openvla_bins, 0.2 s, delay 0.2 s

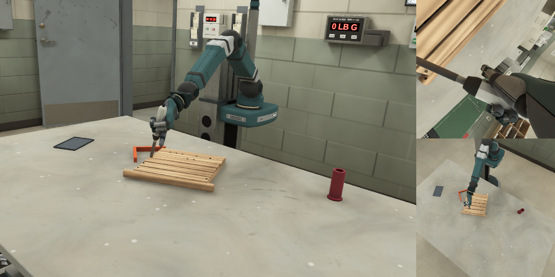R -214 -34 1192, -91 31 -27, 40 53 -75, 0, tips 65 96 79, 21 32 68, 4 34 61. Base. Camera 501, 6 -95 -29

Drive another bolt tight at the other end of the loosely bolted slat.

153 123 145 112 133 117 0 128 128 128 128 128 128 128 128 128 128 128 128
